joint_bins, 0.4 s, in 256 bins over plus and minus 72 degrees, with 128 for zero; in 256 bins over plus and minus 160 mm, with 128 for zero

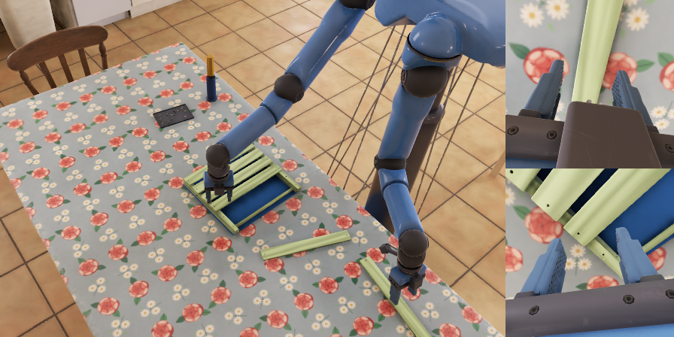R joints -28 47 33 -4 -83 -51, 602 48 85, -1 -9 -100, -99 16 -1, 58. L joints 74 -11 111 -5 -90 27, 148 530 55, -4 18 -98, 98 21 0, 58. Torso joints 717. Base. Camera 818 1112 1414, -20 -64 -74, -96 27 2

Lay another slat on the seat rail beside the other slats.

128 128 128 128 128 128 158 130 132 118 136 120 126 158 128 128 128 128
